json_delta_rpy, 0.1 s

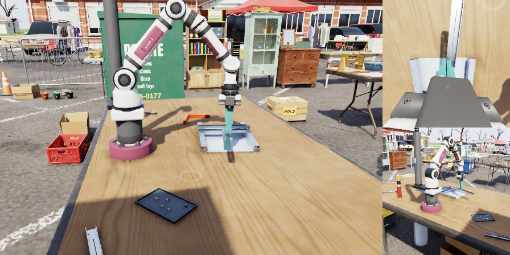R 375 -82 92, -5 -17 -98, -97 25 1, 0. Camera 49 -1078 455, 17 93 -32, 98 -18 0

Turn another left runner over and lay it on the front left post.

{"arm": {"position": {"x": 5.2, "y": 6.9, "z": -0.2}, "rotation": {"roll": -0.1, "pitch": -0.1, "yaw": -6.4}}}
